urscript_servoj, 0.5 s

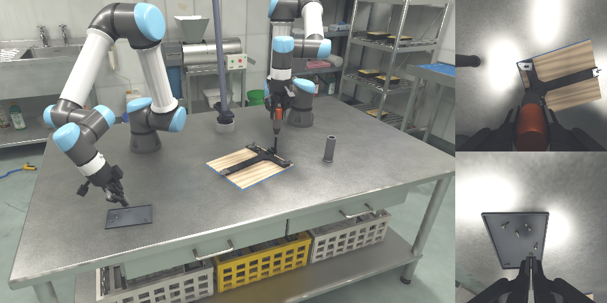R joints -41 17 116 117 71 -125, 535 -550 59, 2 41 -91, -99 14 4, 2. L joints 29 -4 113 110 90 29, 385 91 218, 1 0 -100, 0 -100 0, 35. Camera 1451 -522 700, -82 31 -48, 35 94 0
servoj([-0.7132, 0.2908, 2.0264, 2.0445, 1.2344, -2.1829]) # right
rq_move(250) # right
servoj([0.4984, -0.0691, 1.9807, 1.9232, 1.5722, 0.4999]) # left
rq_move(150) # left

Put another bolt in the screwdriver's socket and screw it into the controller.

servoj([-0.6685, 0.2407, 2.0603, 1.9499, 1.2099, -1.8226]) # right
rq_move(255) # right
servoj([0.4989, -0.0679, 1.9874, 1.9333, 1.5733, 0.5005]) # left
rq_move(254) # left
